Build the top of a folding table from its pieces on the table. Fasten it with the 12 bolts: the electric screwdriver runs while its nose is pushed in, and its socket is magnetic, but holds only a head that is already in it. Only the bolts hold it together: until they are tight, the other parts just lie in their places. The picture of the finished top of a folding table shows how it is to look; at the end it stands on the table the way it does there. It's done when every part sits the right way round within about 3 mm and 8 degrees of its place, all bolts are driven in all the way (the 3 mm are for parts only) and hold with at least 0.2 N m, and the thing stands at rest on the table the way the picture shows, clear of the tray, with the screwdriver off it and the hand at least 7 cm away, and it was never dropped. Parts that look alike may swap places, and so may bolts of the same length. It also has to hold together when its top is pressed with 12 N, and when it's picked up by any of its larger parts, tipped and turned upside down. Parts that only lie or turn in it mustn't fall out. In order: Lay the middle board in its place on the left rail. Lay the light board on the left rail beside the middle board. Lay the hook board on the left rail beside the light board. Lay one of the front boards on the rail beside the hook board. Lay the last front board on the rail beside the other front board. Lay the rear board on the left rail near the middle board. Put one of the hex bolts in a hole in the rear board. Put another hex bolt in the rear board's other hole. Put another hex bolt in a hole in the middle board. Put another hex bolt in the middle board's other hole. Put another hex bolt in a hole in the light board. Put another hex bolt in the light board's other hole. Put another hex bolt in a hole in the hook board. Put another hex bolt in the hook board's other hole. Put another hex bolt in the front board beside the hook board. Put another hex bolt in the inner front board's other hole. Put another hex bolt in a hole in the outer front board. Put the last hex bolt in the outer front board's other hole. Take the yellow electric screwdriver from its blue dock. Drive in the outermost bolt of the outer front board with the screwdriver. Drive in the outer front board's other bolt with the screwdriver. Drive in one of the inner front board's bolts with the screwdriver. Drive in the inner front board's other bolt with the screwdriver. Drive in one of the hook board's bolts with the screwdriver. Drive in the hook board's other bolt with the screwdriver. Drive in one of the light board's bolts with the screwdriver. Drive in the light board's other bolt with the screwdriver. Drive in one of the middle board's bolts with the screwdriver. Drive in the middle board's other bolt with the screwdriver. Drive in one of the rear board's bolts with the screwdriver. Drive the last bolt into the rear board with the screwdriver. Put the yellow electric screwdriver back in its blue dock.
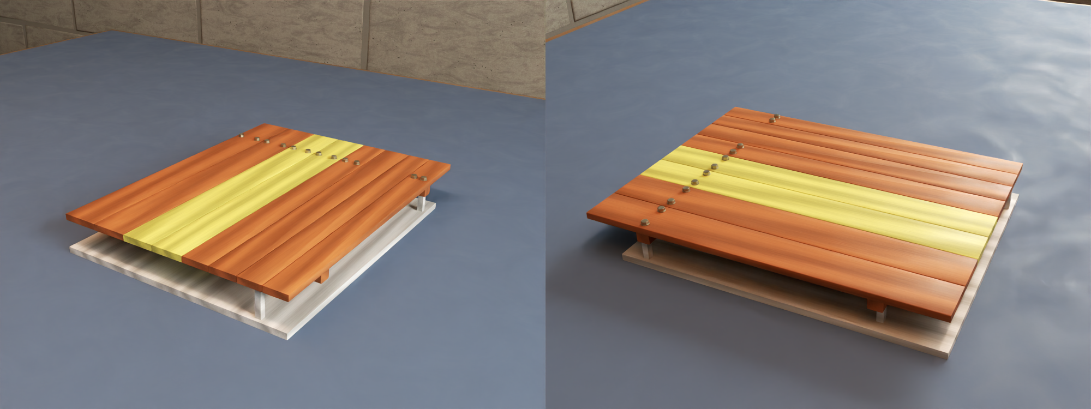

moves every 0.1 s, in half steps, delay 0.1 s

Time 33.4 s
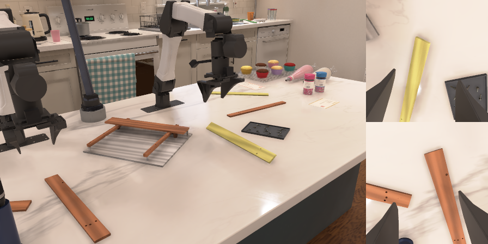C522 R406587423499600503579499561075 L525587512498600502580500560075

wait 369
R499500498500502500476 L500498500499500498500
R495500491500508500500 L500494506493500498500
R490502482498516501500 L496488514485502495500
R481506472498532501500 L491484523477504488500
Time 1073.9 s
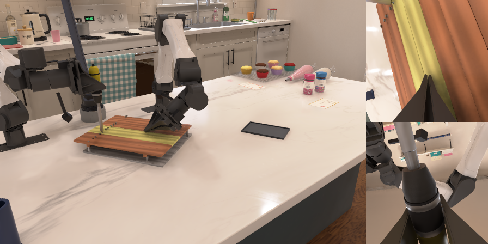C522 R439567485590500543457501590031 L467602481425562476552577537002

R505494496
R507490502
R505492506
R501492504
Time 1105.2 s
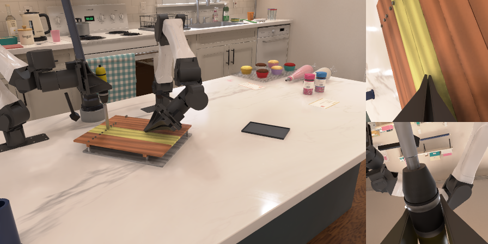C522 R442571493590502544456501590031 L467602481425562476552577537002

hold
R477592510
hold
R477592510
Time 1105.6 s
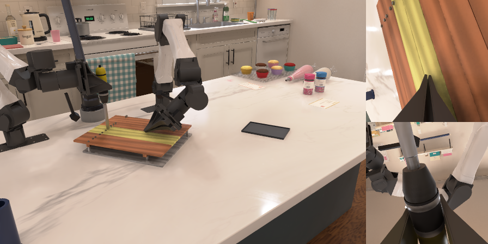C522 R442571493590502544456501590031 L467602481425562476552577537002

hold
hold
R477592510
hold
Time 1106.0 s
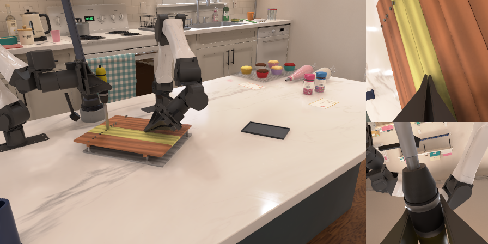C522 R442571493590502544456501590031 L467602481425562476552577537002

hold
hold
hold
hold
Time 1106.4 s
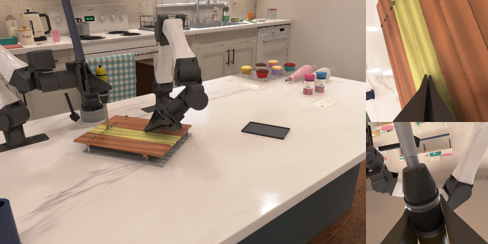C522 R442571493590502544456501590031 L467602481425562476552577537002

hold
hold
hold
hold
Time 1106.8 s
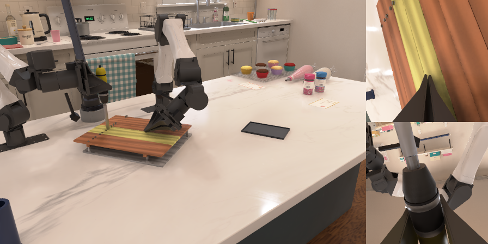C522 R442571493590502544456500590031 L467602481425562476552577537002

hold
hold
hold
hold
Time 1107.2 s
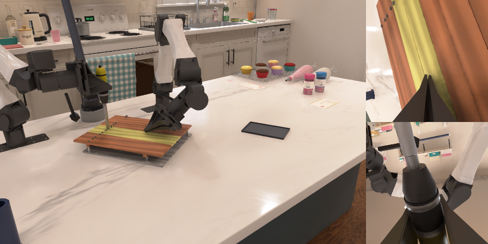C522 R442571493590502544456501590031 L467602481425562476552577537002

hold
hold
hold
hold
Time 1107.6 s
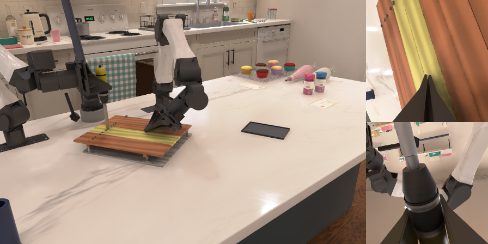C522 R442571493590502544456501590031 L467602481425562476552577537002

hold
hold
R478586508512500535500
R481574506510500531500
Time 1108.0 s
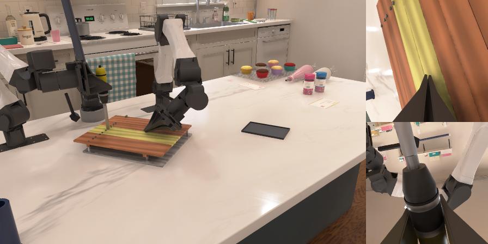C522 R442571493590501544456501590031 L467602481425562476552577537002

R487558506508500525500
R494536505506500516500
R500508500502500506500
R504480499498500494500
R509460498493500485500
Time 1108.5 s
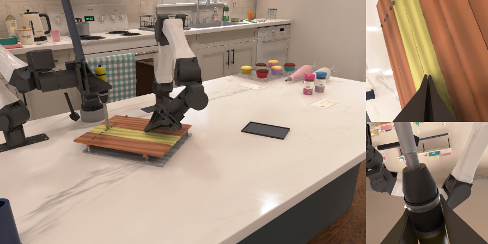C522 R442569493590500544456501590031 L467602481425562476552577537002

R511444498490500479500
R511428498488500474500
R513416497485502468500
R513404497484502463500
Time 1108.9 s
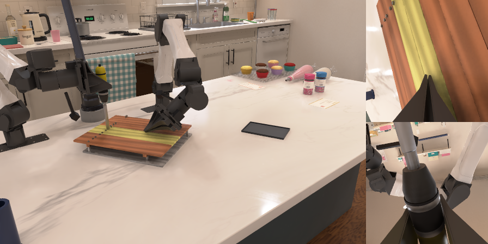C522 R442569493589500545455502589031 L467602481425562476551577537002

R513394497485502461500
R512390495
R513396497486500462500
R508426501489498472500
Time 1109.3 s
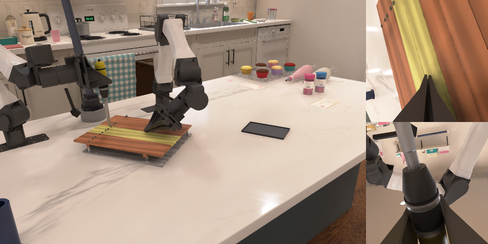C522 R443563493589496544456506589031 L467602481425562476551577537002

R506464510495494488500
R509480516499492496500
R511484519499490496500
R510478521498490494500
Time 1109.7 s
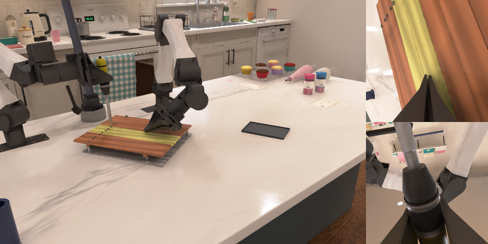C522 R444563495588498548452504588031 L467602481425562476551577537002

R509474516498492491500
R509468511497494487500
hold
hold
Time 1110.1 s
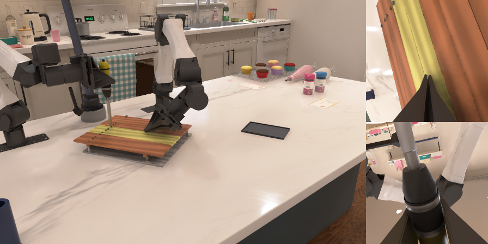C522 R444566498585501552448501585031 L467602481425562476551577537002

hold
hold
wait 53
R507466499495496485500
R506472498497492487500
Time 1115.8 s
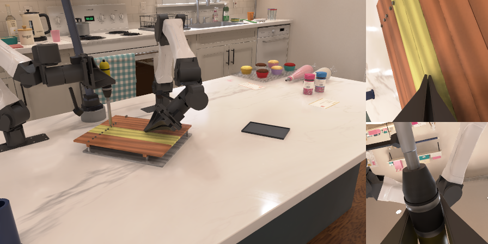C522 R444566498585501552448501585031 L467602481425562476551577537002

R503478500497484487500
R501478502497478487500
R500482503498480489500
R501486502498484491500
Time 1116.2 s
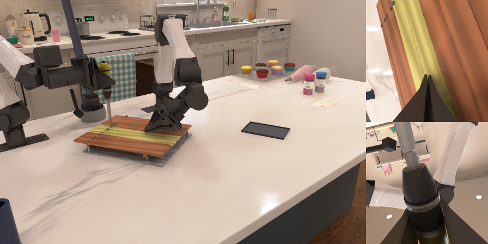C522 R444567499579500562438500579031 L467602481425562476551577537002

R502490499
R503492497499496496500
R504492499
R507492502
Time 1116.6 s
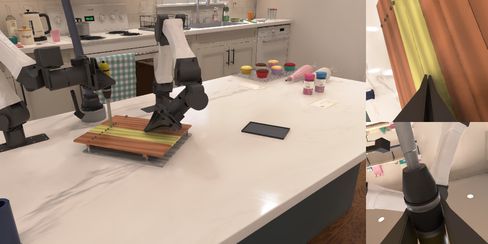C522 R443567499575499566434501575031 L467602481425562476551577537002

R501492502
R497492503
R494492500
R495492497
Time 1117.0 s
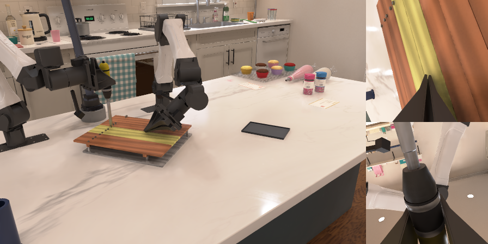C522 R443567499576499565435501576031 L467602481425562476551577537002

R499494496
R505494496
R507494499
R507492505
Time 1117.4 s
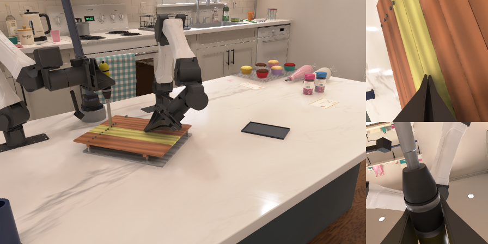C522 R444567499576499565435500576031 L467602481425562476551577537002

R502490506
R498488507498500494500
R495488504
R494486502
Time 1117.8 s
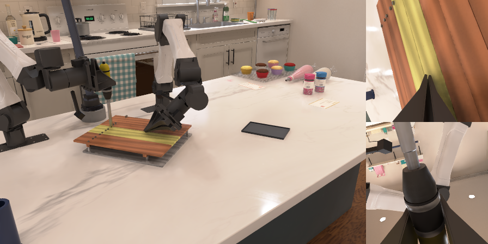C522 R443567499576499565435501576031 L467602481425562476551577537002

R497486500
hold
R497488503
hold
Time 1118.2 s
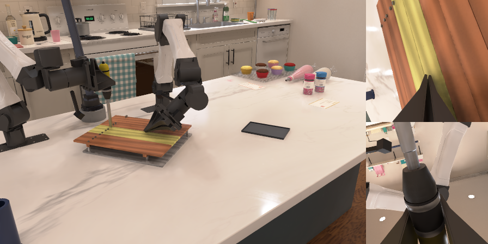C522 R443567499576499565435501576031 L467602481425562476551577537002

hold
hold
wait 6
R498492501500498497500
R500500500500500500500
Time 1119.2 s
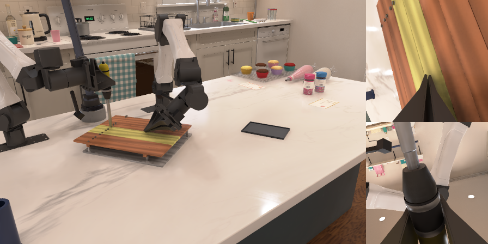C522 R443567499576499565435501576031 L467602481425562476551577537002

R500512500501500504500
R497524500503500510500
R493538504506500516500
R491554502508500522500
R487564503511500528500
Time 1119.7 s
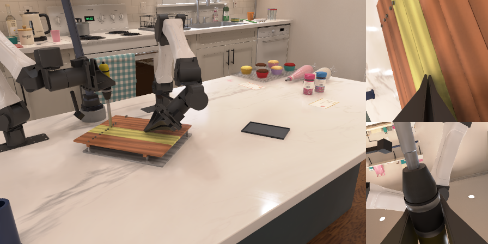C522 R443568499576500565435501576031 L467602481425562476551577537002

R484570506512500529500
R482574507513500531500
R482574510
R482574507512500532500
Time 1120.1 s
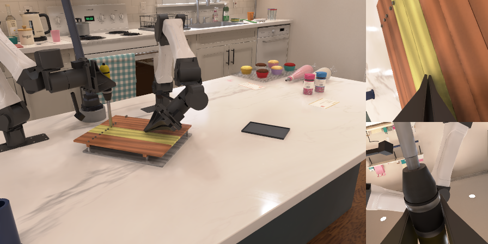C522 R444569499576499565435500576031 L467602481425562476551577537002

hold
hold
hold
R482576507
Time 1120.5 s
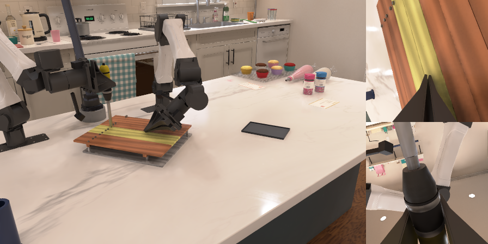C522 R444569499576499565435500576031 L467602481425562476551577537002

hold
hold
hold
R482576507
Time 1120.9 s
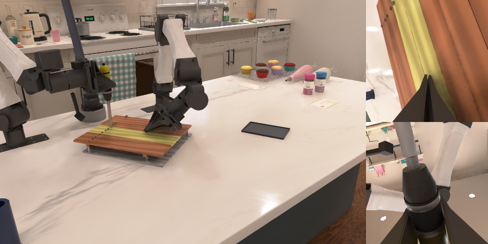C522 R444569499576499565435500576031 L467602481425562476551577537002

hold
R481576508
hold
hold
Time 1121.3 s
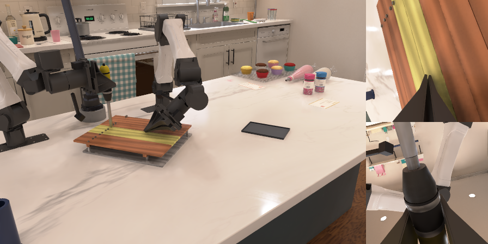C522 R444569499576499565435500576031 L467602481425562476551577537002

hold
hold
R482578507
hold
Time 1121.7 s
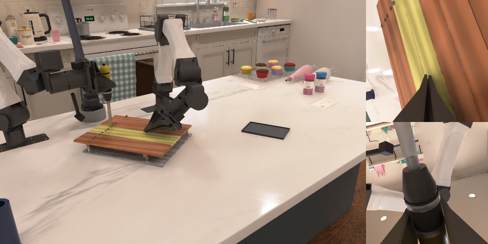C522 R444569499576499565435500576031 L467602481425562476551577537002

R482578510
hold
hold
R482578507
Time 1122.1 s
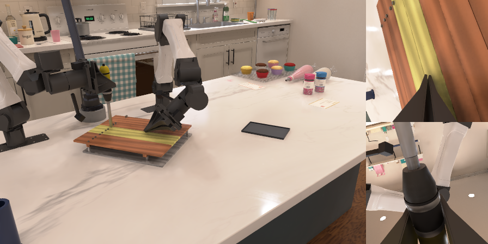C522 R444569499576499565435500576031 L467602481425562476551577537002

hold
hold
hold
hold
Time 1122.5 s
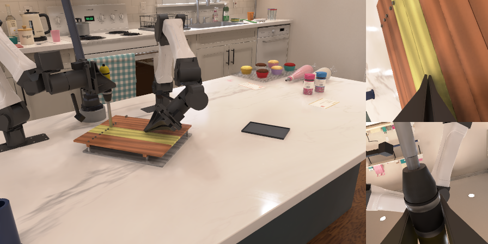C522 R444570499576499565435500576031 L467602481425562476551577537002

R482578507
R482580507
hold
R481578508
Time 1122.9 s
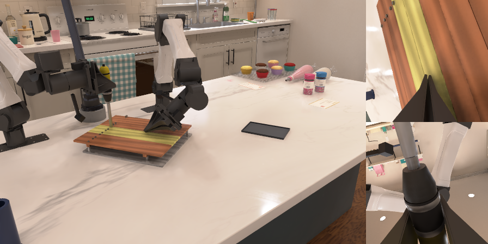C522 R444570499576499565435500576031 L467602481425562476551577537002

hold
hold
hold
hold
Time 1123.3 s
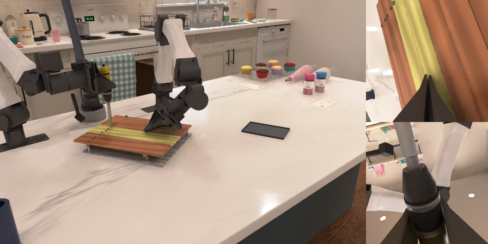C522 R444570499576499565435500576031 L467602481425562476551577537002

hold
hold
hold
hold
